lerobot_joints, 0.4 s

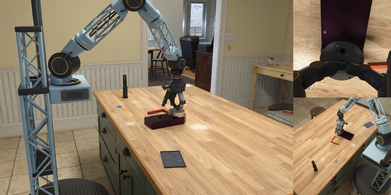R joints 26 43 26 108 -31 35 -78, 698 -67 856, 1 -1 -100, -15 99 -1, 12, tips 0 -20 158, 30 103 174, 0 15 160, -30 95 176. Torso joints 506. Camera -14 -1526 1362, 32 91 -26, 94 -33 0
{"j1.pos": 25.7, "j2.pos": 43.2, "j3.pos": 25.8, "j4.pos": 107.7, "j5.pos": -31.2, "j6.pos": 35.3, "j7.pos": -78.5, "grip.pos": 8, "thumb_x.pos": 0.0, "thumb_y.pos": -20.3, "thumb_z.pos": 158.1, "index_x.pos": 30.3, "index_y.pos": 102.7, "index_z.pos": 173.5, "middle_x.pos": 0.0, "middle_y.pos": 15.2, "middle_z.pos": 159.9, "ring_x.pos": -30.3, "ring_y.pos": 94.7, "ring_z.pos": 176.0, "t1.pos": 506.1}

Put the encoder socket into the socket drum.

{"j1.pos": 25.4, "j2.pos": 43.9, "j3.pos": 25.3, "j4.pos": 107.7, "j5.pos": -31.7, "j6.pos": 34.5, "j7.pos": -78.1, "grip.pos": 0, "thumb_x.pos": 0.0, "thumb_y.pos": -16.2, "thumb_z.pos": 156.2, "index_x.pos": 30.3, "index_y.pos": 107.9, "index_z.pos": 169.9, "middle_x.pos": 0.0, "middle_y.pos": 9.6, "middle_z.pos": 157.1, "ring_x.pos": -30.3, "ring_y.pos": 94.4, "ring_z.pos": 176.2, "t1.pos": 506.1}
